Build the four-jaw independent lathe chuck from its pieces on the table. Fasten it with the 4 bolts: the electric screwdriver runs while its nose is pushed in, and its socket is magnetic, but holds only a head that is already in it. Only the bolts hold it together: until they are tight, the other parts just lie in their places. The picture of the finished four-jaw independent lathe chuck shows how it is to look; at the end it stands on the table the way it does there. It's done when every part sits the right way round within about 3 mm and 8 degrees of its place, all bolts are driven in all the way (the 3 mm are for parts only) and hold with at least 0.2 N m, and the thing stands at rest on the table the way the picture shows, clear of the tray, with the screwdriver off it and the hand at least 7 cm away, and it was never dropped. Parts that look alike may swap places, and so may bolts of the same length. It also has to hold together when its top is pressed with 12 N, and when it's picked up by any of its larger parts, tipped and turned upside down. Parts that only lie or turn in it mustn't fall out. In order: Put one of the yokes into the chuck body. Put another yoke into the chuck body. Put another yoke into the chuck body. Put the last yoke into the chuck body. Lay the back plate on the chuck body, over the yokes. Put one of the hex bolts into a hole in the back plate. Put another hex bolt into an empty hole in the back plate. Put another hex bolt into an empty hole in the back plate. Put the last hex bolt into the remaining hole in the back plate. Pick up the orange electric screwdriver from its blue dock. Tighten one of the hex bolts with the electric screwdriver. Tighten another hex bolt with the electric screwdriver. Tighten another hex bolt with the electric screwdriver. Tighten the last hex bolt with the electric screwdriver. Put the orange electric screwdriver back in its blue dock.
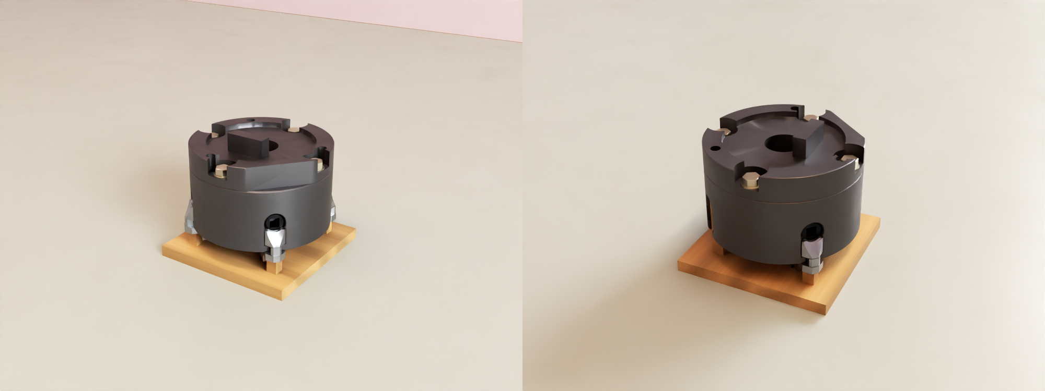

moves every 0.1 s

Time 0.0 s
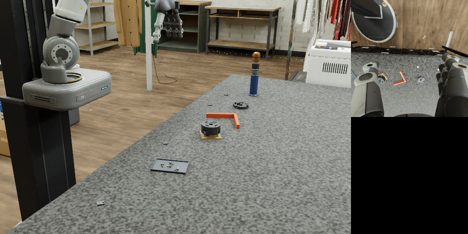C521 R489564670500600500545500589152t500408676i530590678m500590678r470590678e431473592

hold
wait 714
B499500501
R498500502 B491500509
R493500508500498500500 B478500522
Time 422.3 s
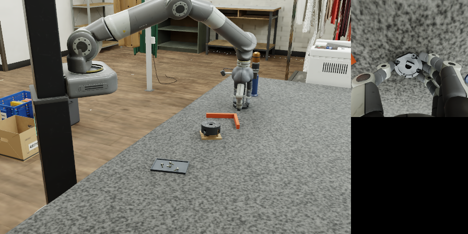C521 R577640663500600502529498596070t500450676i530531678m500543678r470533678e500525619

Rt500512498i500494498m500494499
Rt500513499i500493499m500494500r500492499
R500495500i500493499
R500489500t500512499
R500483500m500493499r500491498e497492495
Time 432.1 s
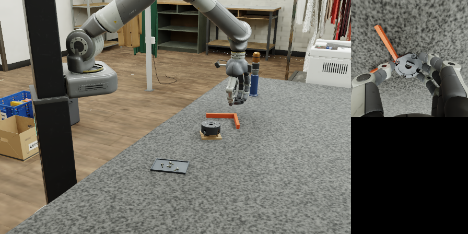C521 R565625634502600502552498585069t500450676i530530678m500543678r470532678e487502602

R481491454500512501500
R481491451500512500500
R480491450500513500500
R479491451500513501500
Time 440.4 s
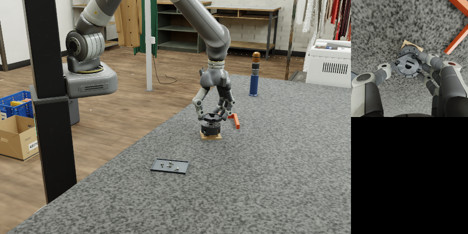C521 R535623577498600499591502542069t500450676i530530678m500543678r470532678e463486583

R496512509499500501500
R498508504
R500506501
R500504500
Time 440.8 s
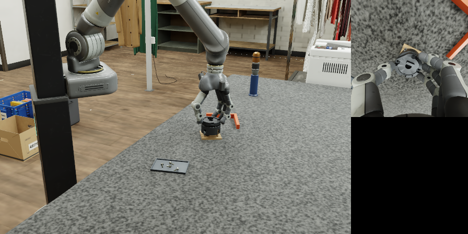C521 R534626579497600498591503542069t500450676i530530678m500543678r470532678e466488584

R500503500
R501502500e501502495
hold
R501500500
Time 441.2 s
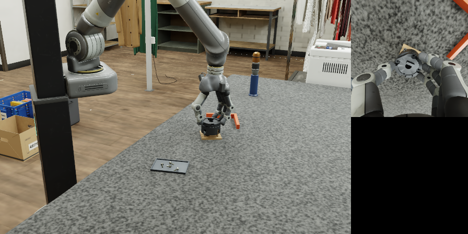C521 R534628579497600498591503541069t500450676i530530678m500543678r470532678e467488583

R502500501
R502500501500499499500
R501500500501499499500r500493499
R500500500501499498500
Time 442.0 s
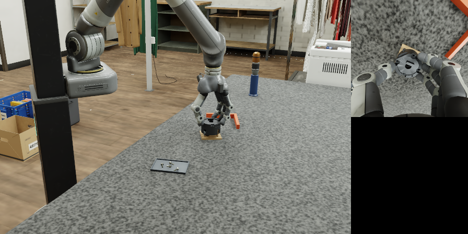C521 R534628579502600500591498542066t500452676i530528677m500542678r470530678e465488582

R500500500501501500500i500494499m500493499r500493498
hold
R500501500500499500500
Rt500512499
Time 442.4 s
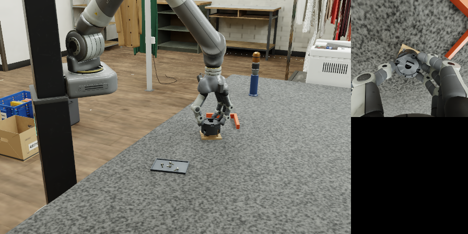C521 R534628579502600500591498542066t500452676i530528677m500541678r470529678e465488581

Rr500494499
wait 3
Ri500495499
hold
hold
Rt500509499i500496499m500496499r500496499
Rt500502500i500499500m500499500r500499500
R499500500t500499500i500501500m500501500r500501500
Rt500498500i500502500m500502500r500502500
Rt500497500i500503500m500503500r500503500
Rt500495500i500506500m500504500r500505500
R500498500t500487500i500522500m500512500r500522499
R500489500i500525500m500512500r500525499
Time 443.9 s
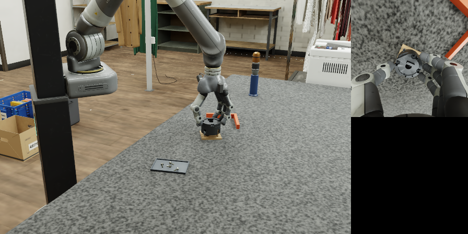C521 R534628579502600501591498542079t500446676i530537678m500548678r470538678e464487581

R500481500t500493500r500518500
R499479500t500501500i500509500
R499481501t500502500
R500489501t500502500
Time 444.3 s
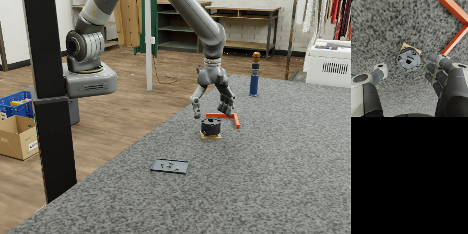C521 R534619579502600500591498542093t500440676i530556678m500556678r470556678e460483583

hold
hold
hold
hold
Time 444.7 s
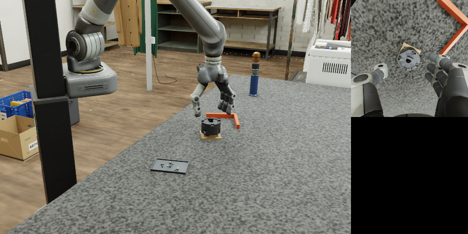C521 R534619579502600500591498542092t500441676i530556678m500556678r470556678e459483584

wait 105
Rt500498501i500507501m500503501r500506500
Rt500492503i500526500m500513503r500525499
Rt500476502i500540495m500524502r500540495
Rt500471500i500553483m500526500r500553484
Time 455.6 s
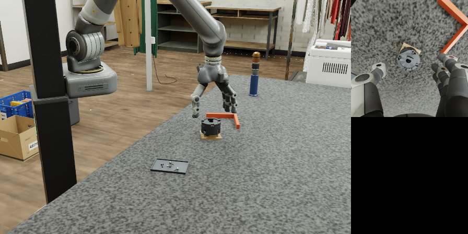C521 R534619579502600501591498542115t500432678i530580678m500570680r470580678e459483584

Rt500477498i500543480m500521498r500544480
hold
Rt500494498i500511491r500511491
Ri500505496r500504496
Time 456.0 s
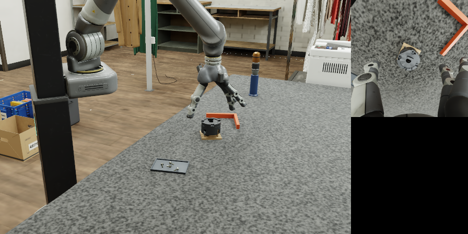C521 R534619579502600501591498542152t500409676i530623658m500591678r470623658e459483584

hold
hold
hold
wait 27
R498500496t500507500m500493500
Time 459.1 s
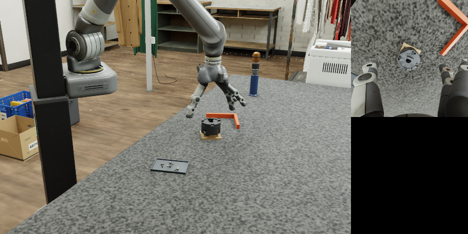C521 R534619579502600500591498542152t500407676i530625657m500591678r470624657e459483584

R493500487500497501500t500513500m500488500
R488499476500494501500t500512500
R482498466499492501500t500510499m500490499
R479498460499491501500t500507499m500490499
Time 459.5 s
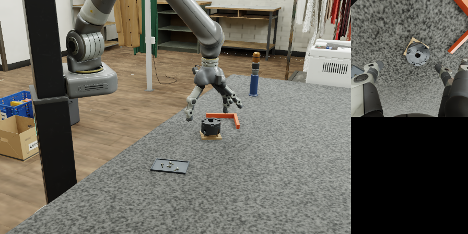C521 R529618569500600500587500549133t500421676i530625657m500578679r470624657e456483580

R479499460500491500500t500506500m500489500
R480501460500491500500t500506500m500489500
R480504459500491500500t500507500m500488500
R481507458501491501500t500508500m500489500
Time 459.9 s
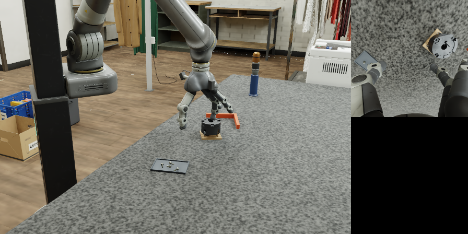C521 R521618553501600500580499560115t500427676i530625657m500565678r470624657e450483573

R481509458503491503500t500508500m500488500
R482510460507491507500t500508500m500488500
R483512462513492511500t500508500m500488498
R485513463518493515500t500509500m500488492
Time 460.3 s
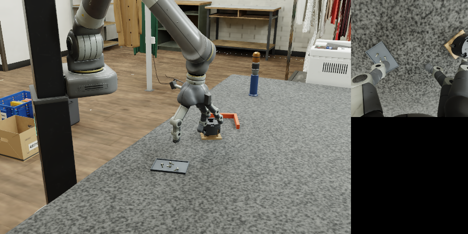C521 R511623534490599512570498572089t500437676i530625657m500549678r470624657e450491559

R486514465519494516500t500509500m500488486
R488514468517496516500t500510500m500488485
R488514470516498516500t500509500m500490490
R490514474514499514500t500511494m500490495
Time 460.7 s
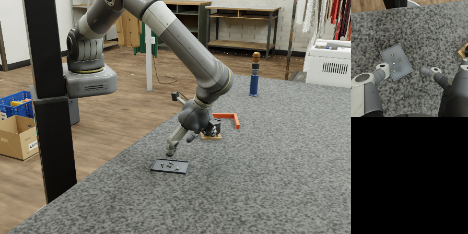C521 R505628521469589534565494576065t500446676i530625657m500534663r470624657e460515542

R492515478512499512500t500512489m500491498
R492514480511498512500t500512485m500487499
R494514483509499511500t500513486m500488500
R497514490506500508500t500510491m500495500
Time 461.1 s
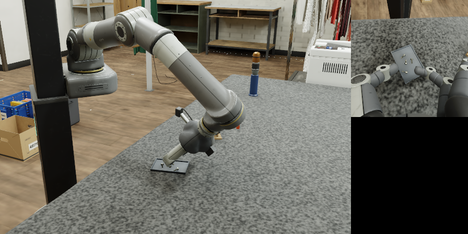C521 R500634510453573550565490575033t500463662i530625657m500519660r470624657e469540536

R498511496503499504500t500507496m500495500
R499505499501499502500t500505500
Rt500504501
Rt500508501
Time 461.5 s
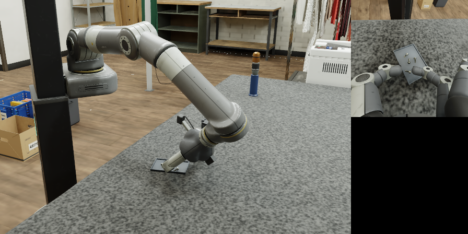C521 R500637509450569552565490575022t500470658i530625657m500515660r470624657e471548536

R500500500t500506500
Rt500504499i500498501m500496498r500498502
Rt500505497i500495504m500492496r500496504
Rt500506496i500493506m500489494r500493506
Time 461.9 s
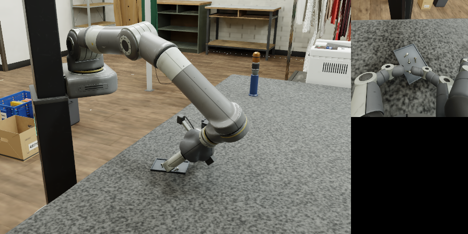C521 R500637509450569552565491575011t500477657i530622659m500511658r470623658e471548536

Rt500506497i500492506m500492496r500492506
Rt500505499i500492506m500496498r500492506
Rt500503503i500505496m500510505r500507495
Ri500510492r500508494
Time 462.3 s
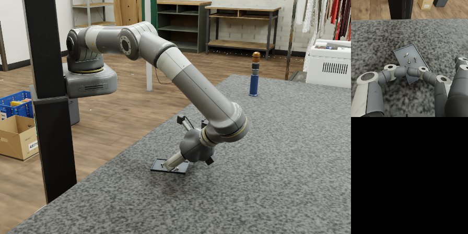C521 R500637509450569552565491575000t500483656i530616664m500506656r470617663e471548536

Rr500508494
hold
hold
hold
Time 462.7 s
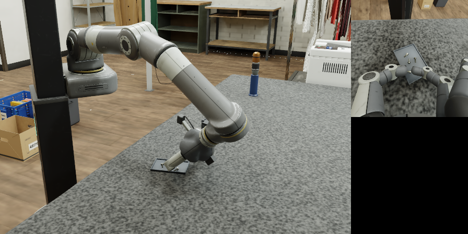C521 R500637509450569552565491575008t500483658i530625657m500514660r470624658e471548536

hold
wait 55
R498501502
R494505506
R491509509
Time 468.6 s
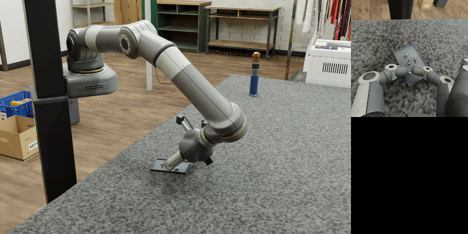C521 R499638510450569552565491575008t500483658i530625657m500515660r470625657e471546536

R490511509
R493510507500499500500
R496507504
R499505502
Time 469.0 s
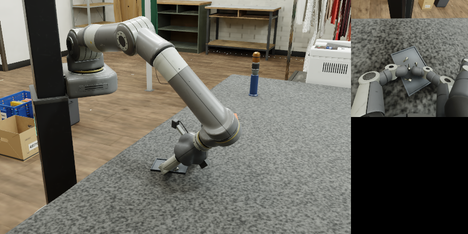C521 R496642513449569552565491576008t500483658i530625657m500515660r470625657e469544536

hold
hold
Rt500499501
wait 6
Rt500499502
hold
hold
hold
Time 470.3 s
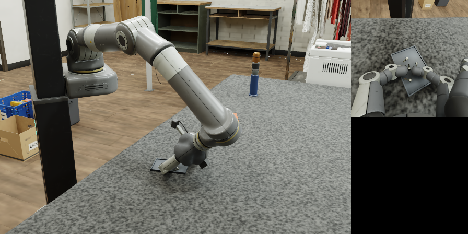C521 R495643513449569551565491576008t500483658i530625657m500515660r470625657e469544536

hold
hold
Rt500498501
hold
hold
hold
hold
hold
hold
hold
hold
hold
hold
Rt500499502
hold
hold
hold
hold
hold
hold
Rt500498501
hold
hold
hold
hold
hold
hold
hold
hold
R498502501
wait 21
Rt500504500m500496500
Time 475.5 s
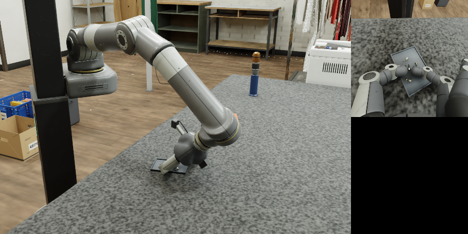C521 R495643513449569551565491576008t500483658i530625657m500515660r470625657e469543536

Rt500505500
Rm500495500
Rt500504500m500495500
Rt500499500m500499500
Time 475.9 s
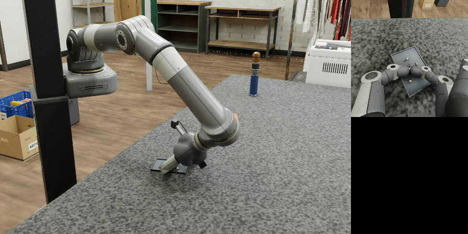C521 R495643513449569551565491576000t500487658i530625657m500511661r470625656e469543535

Rt500500499i500496503m500497498r500496504
R500500500i500493506m500497497r500493506
R500495500500500500500t500502499i500493506m500496497r500493506
R501489499i500492506m500497498r500493506
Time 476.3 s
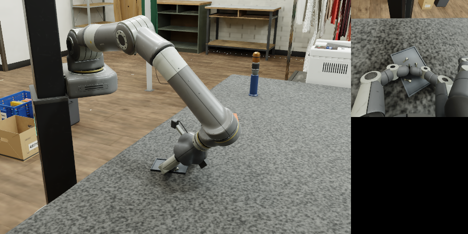C521 R495642513450569552565491576000t500486658i530619661m500510659r470621660e469543536

R501487499i500492506m500497499r500492506
R501489499i500492506r500493505
Ri500492505
R500498500i500495503r500495503
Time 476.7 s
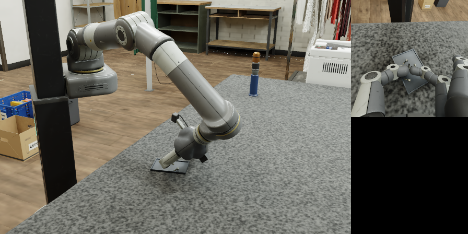C521 R496638513450569551565491576000t500487658i530611668m500510660r470613666e469540536

Ri500497502r500495503
Ri500498501r500495503
Rr500496503
hold
Rr500498501
Rr500499500
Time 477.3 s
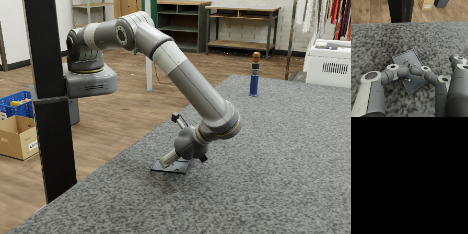C521 R496637513450569551565491576000t500487658i530605671m500510660r470605671e469540536

hold
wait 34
Rm500496498
hold
hold
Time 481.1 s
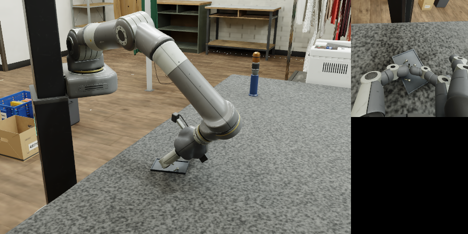C521 R496638513450569551565491576000t500487658i530605671m500510660r470605671e469540536

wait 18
R500500500
hold
hold
hold
hold
hold
hold
hold
hold
hold
hold
hold
hold
hold
hold
R499499500496500496500t500503498i500497502m500495497r500497502e487484496
R499498500490501490500t500504498i500495503r500494503
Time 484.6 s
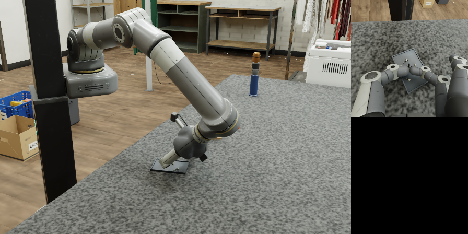C521 R496638512452574548564492576000t500487658i530604672m500510660r470604672e467538535

R498496500486501486500i500493504m500494497r500493504
R499496502484501485500i500494503r500493503
R499497502484501484500i500495502
R498497502483501483500i500496501r500497502
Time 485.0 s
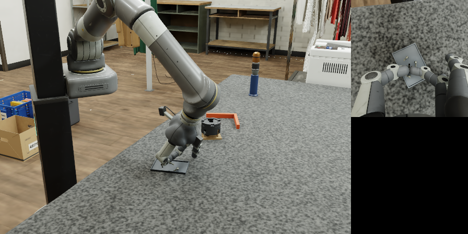C521 R495637513472592529564496577000t500487658i530597675m500510660r470596675e454515538

R498497502483501482500r500498501e465455515
R498497502483501482500i500499501
R499496504483504484500
R502496510485510486500
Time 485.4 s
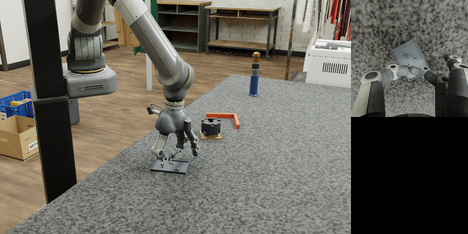C521 R496636514496600504568500573000t500487658i530595676m500510660r470594676e441497547

R507495518489518490500
R511494525495528496500
R514493531499534500500
R515492533501535501500
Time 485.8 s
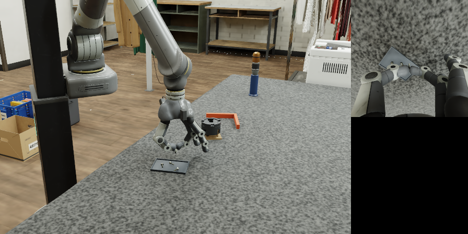C521 R501633526501600497593500537000t500487658i530595676m500510660r470595676e445488559

R515492534502536501500
R515493535502536500500
R516493535502536500500
R515492535503536500500
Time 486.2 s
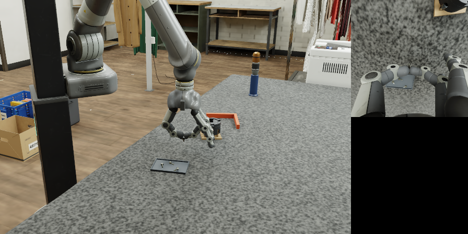C521 R508630542500600500598500481000t500487658i530595677m500510660r470595676e452485571

R514492535503536500500
R514493535502536499500e506493521
R514493534501535499500
R513492531502534499500
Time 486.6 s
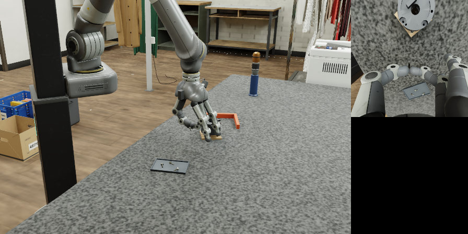C521 R514627557502600502573500432000t500487658i530595677m500510660r470595676e455482581

R513492531502534499500
R514491532501534499500
R515492534501535498500
R515494533501534498500
